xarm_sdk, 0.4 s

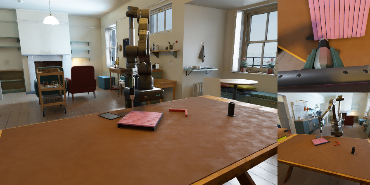R 355 -302 222, 0 0 -100, 67 -74 0, 33. Base. Camera 1463 -921 415, -84 51 -19, 52 85 -1
arm.set_servo_cartesian([354.7, -302.2, 221.8, 180.0, 0.2, 42.2])
arm.set_gripper_position(253)
base.move(0.0, 0.0, 0.0)

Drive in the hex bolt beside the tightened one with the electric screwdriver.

arm.set_servo_cartesian([351.5, -305.1, 222.1, 179.9, 0.3, 42.2])
arm.set_gripper_position(2)
base.move(0.0, -0.1, 0.0)
